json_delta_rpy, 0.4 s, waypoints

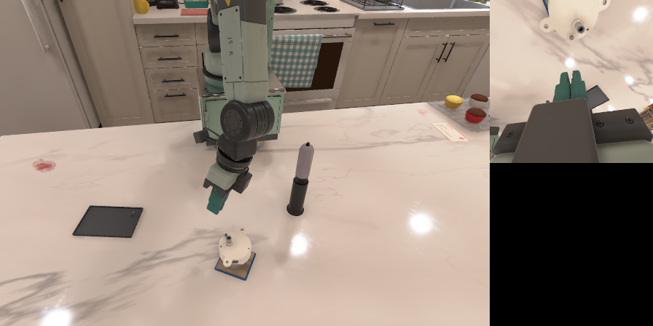R 425 -124 130, -1 -29 -96, 79 -59 17, 6. Camera 847 -150 596, -76 16 -63, 19 98 2

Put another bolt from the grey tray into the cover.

{"arm": {"position": {"x": 59.2, "y": 53.7, "z": -12.0}, "rotation": {"roll": -8.2, "pitch": 13.8, "yaw": 4.5}, "grip": 0.00}}
